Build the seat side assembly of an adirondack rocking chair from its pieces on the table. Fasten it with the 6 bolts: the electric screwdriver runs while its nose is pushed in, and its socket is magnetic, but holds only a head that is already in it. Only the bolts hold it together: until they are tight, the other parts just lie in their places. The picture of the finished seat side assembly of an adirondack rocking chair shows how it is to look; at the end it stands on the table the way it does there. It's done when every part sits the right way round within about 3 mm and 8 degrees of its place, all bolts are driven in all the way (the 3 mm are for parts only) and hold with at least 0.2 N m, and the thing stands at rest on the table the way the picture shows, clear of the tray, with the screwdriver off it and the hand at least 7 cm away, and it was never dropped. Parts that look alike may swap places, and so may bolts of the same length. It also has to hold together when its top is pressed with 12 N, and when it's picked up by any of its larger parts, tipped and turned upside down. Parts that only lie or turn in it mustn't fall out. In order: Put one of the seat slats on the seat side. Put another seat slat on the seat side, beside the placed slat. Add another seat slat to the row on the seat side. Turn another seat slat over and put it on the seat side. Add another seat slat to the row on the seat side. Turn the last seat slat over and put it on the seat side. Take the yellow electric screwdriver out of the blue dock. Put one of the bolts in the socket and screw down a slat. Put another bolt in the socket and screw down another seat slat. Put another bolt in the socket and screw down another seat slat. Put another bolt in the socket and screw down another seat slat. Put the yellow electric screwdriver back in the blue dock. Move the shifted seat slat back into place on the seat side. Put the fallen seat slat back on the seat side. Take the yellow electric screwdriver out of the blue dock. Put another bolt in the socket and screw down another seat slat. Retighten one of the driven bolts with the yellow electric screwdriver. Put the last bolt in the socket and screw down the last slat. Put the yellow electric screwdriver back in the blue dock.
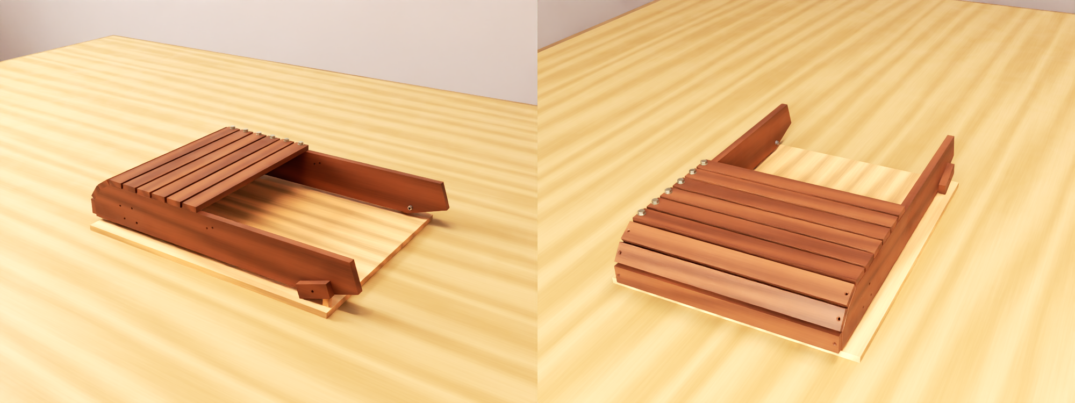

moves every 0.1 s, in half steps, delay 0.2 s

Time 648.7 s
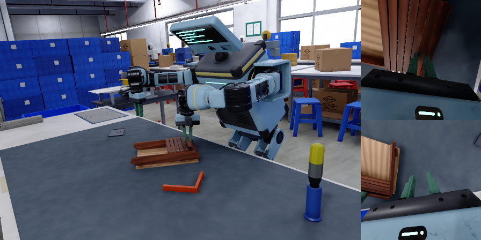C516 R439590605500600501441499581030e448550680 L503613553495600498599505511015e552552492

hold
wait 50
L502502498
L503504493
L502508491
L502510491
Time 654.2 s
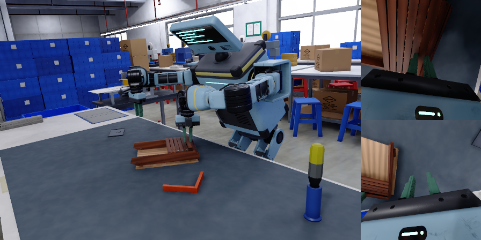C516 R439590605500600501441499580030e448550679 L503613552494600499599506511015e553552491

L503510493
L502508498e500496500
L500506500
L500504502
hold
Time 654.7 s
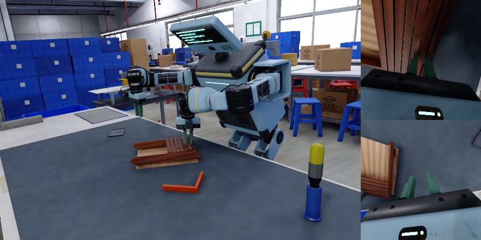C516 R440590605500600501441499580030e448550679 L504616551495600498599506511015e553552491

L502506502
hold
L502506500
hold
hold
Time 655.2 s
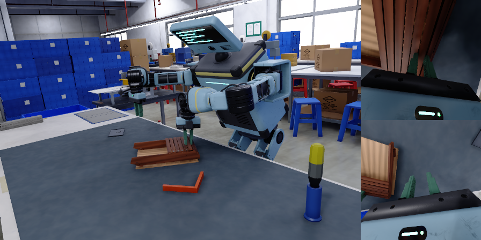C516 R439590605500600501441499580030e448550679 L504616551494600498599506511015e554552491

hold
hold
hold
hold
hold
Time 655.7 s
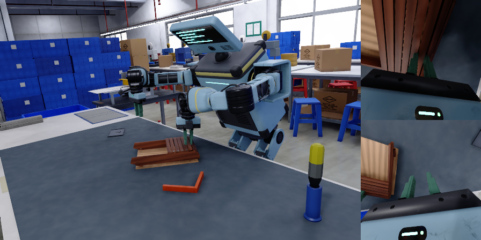C516 R440590605500600501441499580030e448550679 L504616551494600499599506511015e554552491

hold
hold
hold
hold
hold
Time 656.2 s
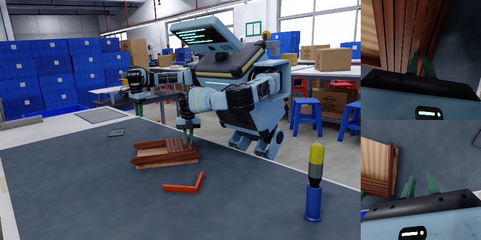C516 R440590605500600501441499580030e448550679 L504616551494600499599506511015e554552491

hold
hold
hold
hold
hold
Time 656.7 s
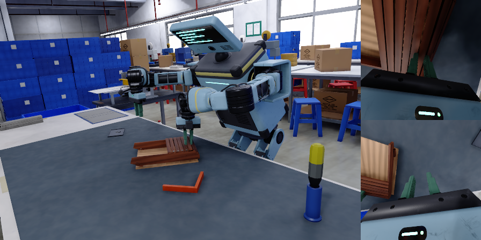C516 R440590605500600501441499580030e448550679 L504616551494600499599506511015e554552491

hold
hold
hold
hold
hold
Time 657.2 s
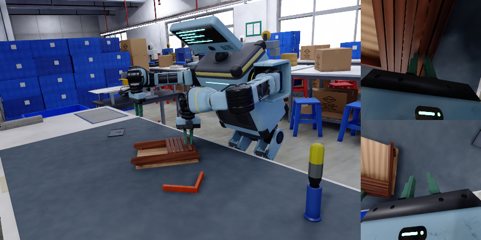C516 R440590605500600501441499580030e448550679 L504616551494600499599506511015e554552491

hold
hold
hold
hold
hold
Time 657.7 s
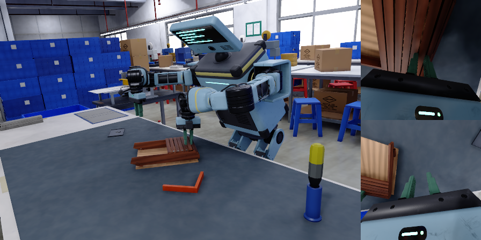C516 R440590605500600501441499580030e448550679 L504616551494600499599506511015e554552491

hold
hold
hold
hold
hold
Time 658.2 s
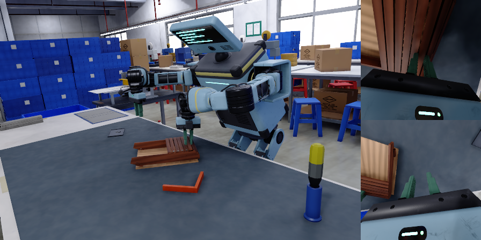C516 R440590605500600501441499580030e448550679 L504616551494600499599506511015e554552491

hold
hold
hold
hold
hold
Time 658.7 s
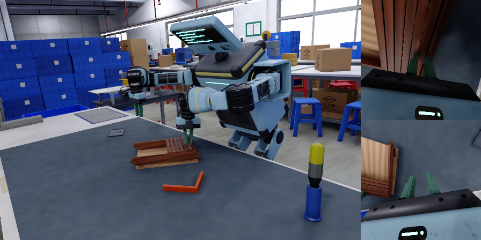C516 R440590605500600501441499580030e448550679 L504616551494600499599506511015e554552491

hold
hold
hold
hold
hold
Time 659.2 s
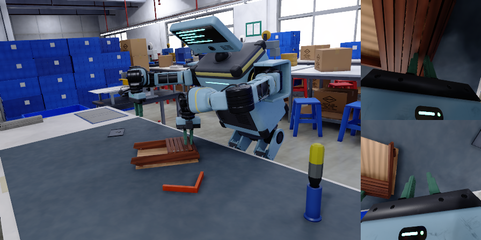C516 R440590605500600501441499580030e448550679 L504616551494600499599506511015e554552491

hold
hold
hold
hold
hold
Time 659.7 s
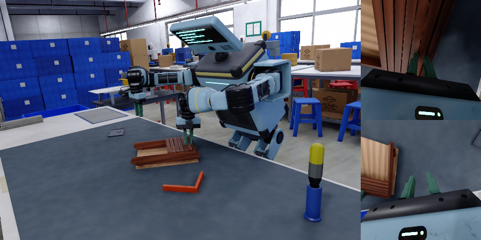C516 R440590605500600501441499580030e448550679 L504616551494600499599506511015e554552491

hold
L502504500
L502502500
hold
hold
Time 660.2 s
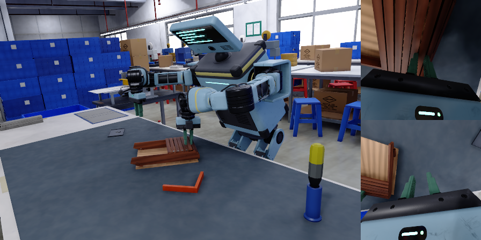C516 R439590605500600501441499580030e448550679 L504616551494600499599506511015e554552491

hold
hold
hold
hold
hold
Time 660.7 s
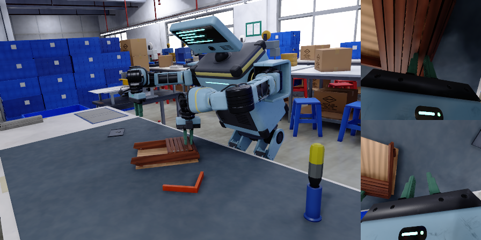C516 R439590605500600501441499580030e448550679 L504616551494600499599506511015e554552491

hold
hold
hold
L502502500500500498514
L502502500500500498507
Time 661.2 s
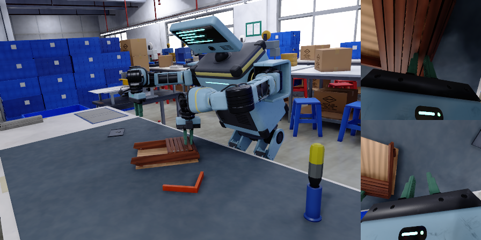C516 R439590605500600501441499580030e448550679 L504616551494600499599506511015e554552491

hold
hold
hold
hold
hold
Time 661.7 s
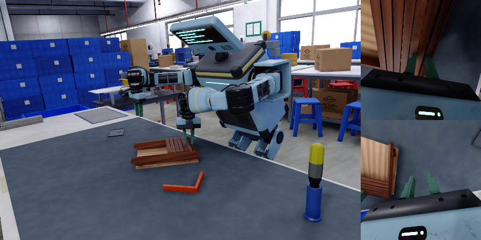C516 R440590605500600501441499580030e448550679 L504616551495600499599505511023e554552491

hold
hold
hold
hold
hold
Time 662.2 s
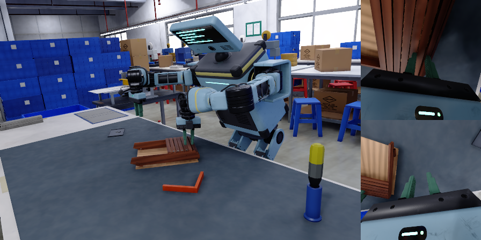C516 R440590605500600501441499580030e448550679 L504616551495600499599505511023e553552491

hold
hold
hold
hold
hold
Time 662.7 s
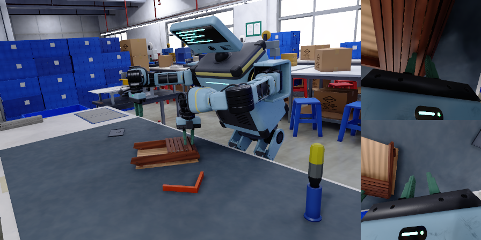C516 R440590605500600501441499580030e448550679 L504616551495600499599505511023e553552491

hold
hold
hold
hold
hold
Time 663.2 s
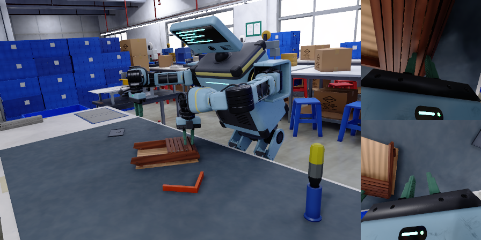C516 R440590605500600501441499580030e448550679 L504616551495600499599505511023e553552491

hold
hold
hold
hold
hold
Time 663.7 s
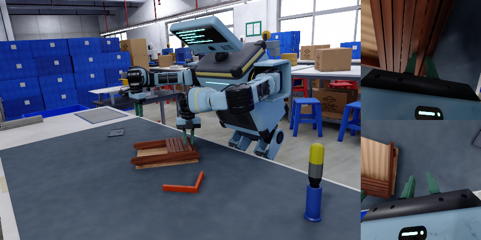C516 R440590605500600501441499580030e448550679 L504616551495600499599505511023e553552491

hold
hold
hold
hold
hold
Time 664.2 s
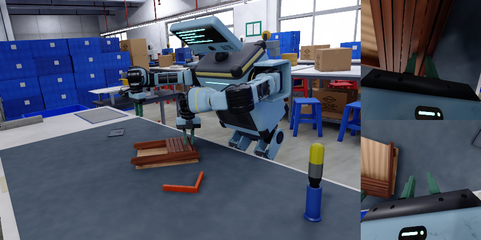C516 R440590605500600501441499580030e448550679 L504616551495600499599505511023e553552491

hold
hold
hold
hold
hold
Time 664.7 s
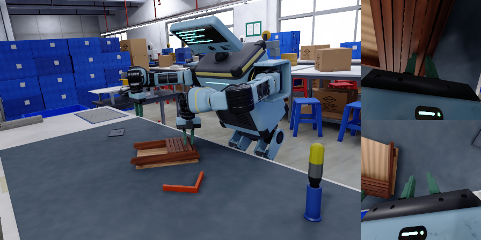C516 R440590605500600501441499580030e448550679 L504616551495600499599505511023e553552491

hold
hold
hold
hold
hold
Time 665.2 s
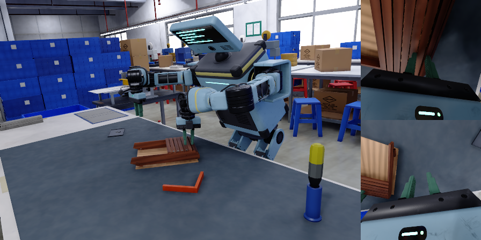C516 R440590605500600501441499580030e448550679 L504616551495600499599505511023e553552491

hold
hold
hold
hold
hold
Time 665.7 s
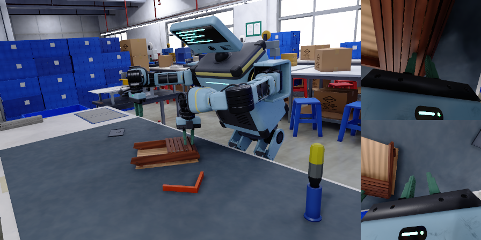C516 R440590605500600501441499580030e448550679 L504616551495600499599505511023e553552491

hold
hold
hold
hold
hold
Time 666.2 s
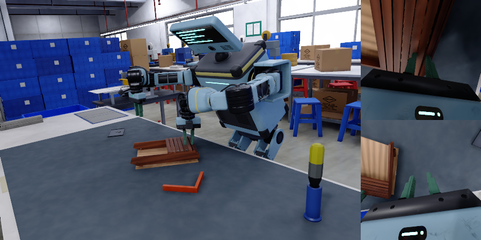C516 R440590605500600501441499580030e448550679 L504616551495600499599505511023e553552491

hold
hold
hold
hold
hold
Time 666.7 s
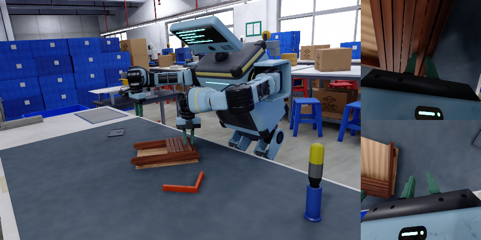C516 R440590605500600501441499580030e448550679 L504616551495600499599505511023e553552491

hold
hold
hold
hold
hold
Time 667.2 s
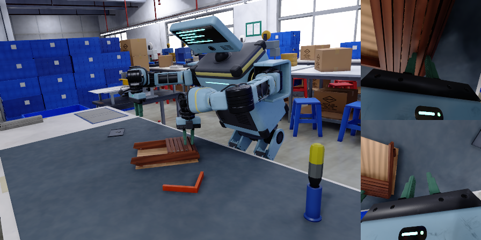C516 R440590605500600501441499580030e448550679 L504616551495600499599505511023e553552491

hold
hold
hold
hold
hold
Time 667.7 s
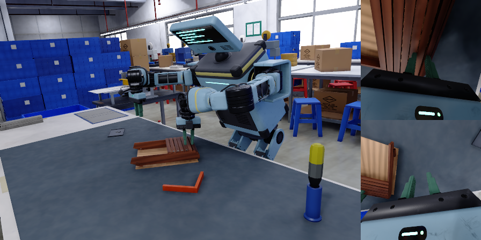C516 R440590605500600501441499580030e448550679 L504616551495600499599505511023e553552491

hold
hold
hold
hold
hold
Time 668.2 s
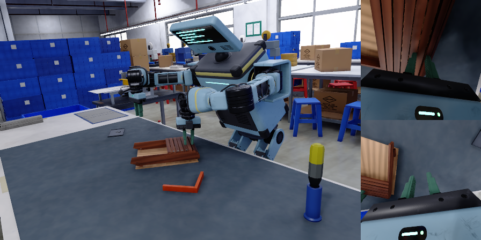C516 R440590605500600501441499580030e448550679 L504616551495600499599505511023e553552491

hold
hold
hold
hold
hold
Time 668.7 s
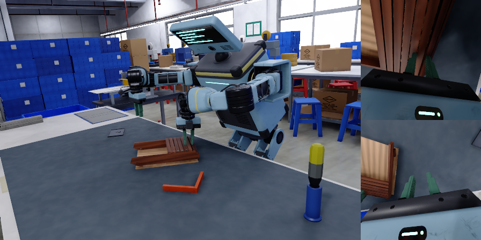C516 R440590605500600501441499580030e448550679 L504616551495600499599505511023e553552491

hold
hold
hold
hold
hold
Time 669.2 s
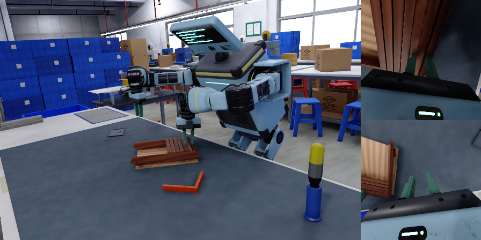C516 R440590605500600501441499580030e448550679 L504616551495600499599505511023e553552491

hold
hold
hold
hold
hold
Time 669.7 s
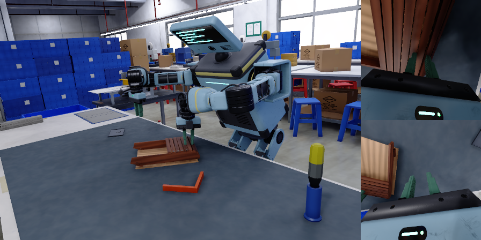C516 R440590605500600501441499580030e448550679 L504616551495600499599505511023e553552491

hold
hold
hold
hold
hold
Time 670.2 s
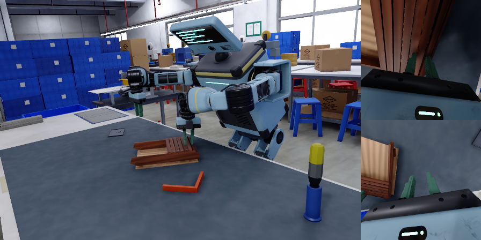C516 R440590605500600501441499580030e448550679 L504616551495600499599505511023e553552491

hold
hold
hold
hold
hold
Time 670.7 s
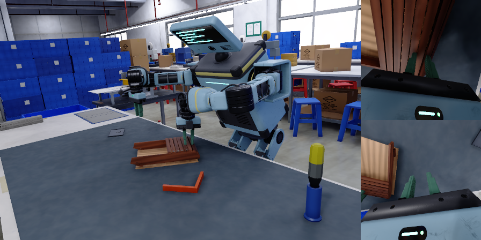C516 R440590605500600501441499580030e448550679 L504616551495600499599505511023e553552491

hold
hold
hold
hold
hold
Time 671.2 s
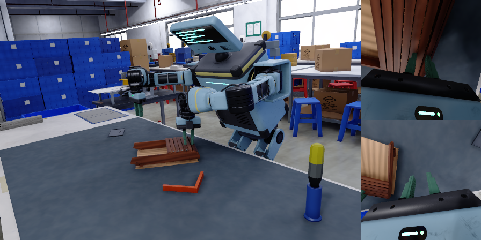C516 R440590605500600501441499580030e448550679 L504616551495600499599505511023e553552491

L500498500
L500486500
L502468498
L505444493500498500500
L509428484500498500505
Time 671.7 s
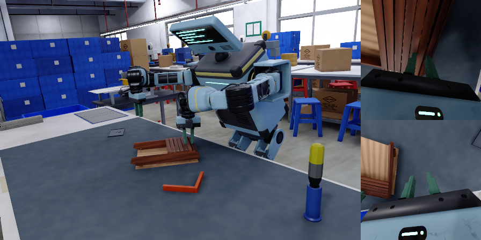C516 R439590605500600501441499580030e448550679 L504613551495600499599505511022e554552491

L515420474500496500500
L523418464502494500500
L529422455502492500500e549454473
Re500500500 L534422448500492498500
L538420451500492498500e558462477
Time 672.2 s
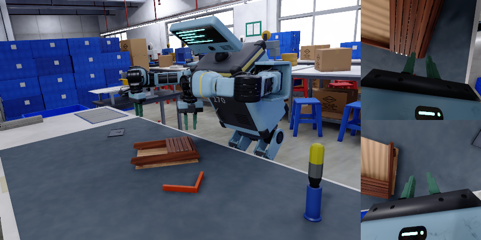C516 R439590605500600501441499580030e448550679 L508593544495600499599505515027e560542487

Re500492502 L538420451500492500505
L540432446500492498500
L538430439500492498500
L544446431502490498500
L549456424502488500500
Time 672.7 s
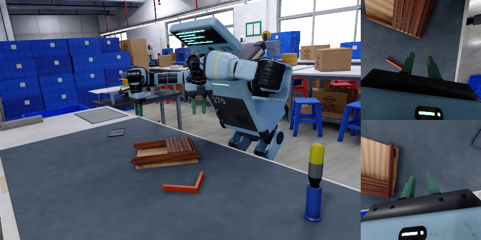C516 R440590605500600501441499580030e448550679 L520570527496600499597505523032e580530479

L555470416500488498500
L557484414500488498505e587510487
L557492416500488498500
L559496414500488498503
L557500414500486498500
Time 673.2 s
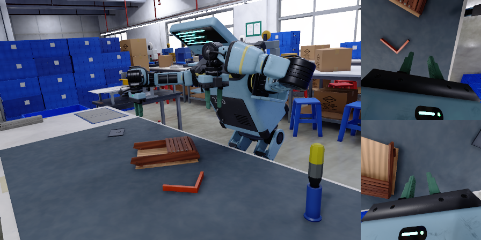C516 R439590605500600501441499580030e448550679 L533563508496600499594504533037e598532476

L554502417500486498500e571516505
L552502417500488498500
L551500415500488500505
L553498415500488500500e554510511
L555498416500488498503
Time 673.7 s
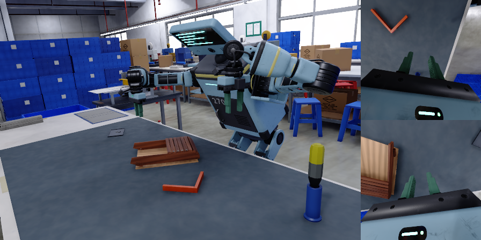C516 R439590605500600501441499580030e448550679 L548563484497600499590503544045e619537476

L556496418500486498500
L556498418500486498503
L557500416500488498500
L559502414500488498503
L559502414498486498500e520500508
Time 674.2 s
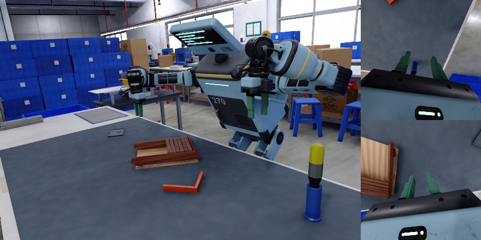C516 R439590605500600501441499580030e448550679 L566562459499600500583501556051e633541479

L557500414498486498500
L553498413500488500500
L555496412500488498505
L555492414498488498500e489486496
Re500502500 L555490416498488498500
